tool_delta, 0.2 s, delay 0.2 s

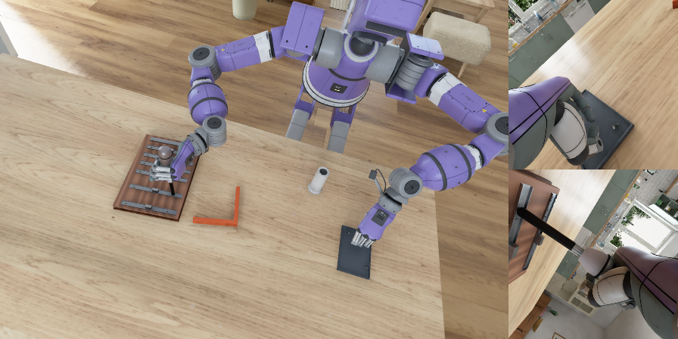R -198 744 509, -99 7 -13, 13 4 -99, 0, tips 35 64 102, 20 38 68, 5 37 67, -9 33 62. L 427 880 411, -3 100 -4, 59 5 81, 1, tips 18 -35 106, 18 -59 108, 7 -44 74, -10 -40 66. Base. Camera 902, 11 81 58, 99 -13 0

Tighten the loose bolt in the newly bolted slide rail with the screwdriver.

R503500500500499499500t500501499i501508489m500507492r499508492 L500500500500500500499t500500500i500501500m500500500r500500500
